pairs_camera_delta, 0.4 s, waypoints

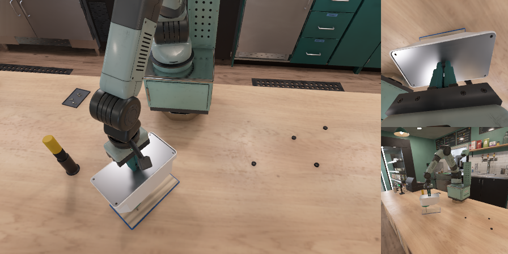R -154 99 621, -4 61 79, -66 58 -47, 8. Camera 756, 1 -63 -78

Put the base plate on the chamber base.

position x=-1 y=+3 z=+7 rotation rx=+0.0 ry=-0.1 rz=+0.1 grip=-8
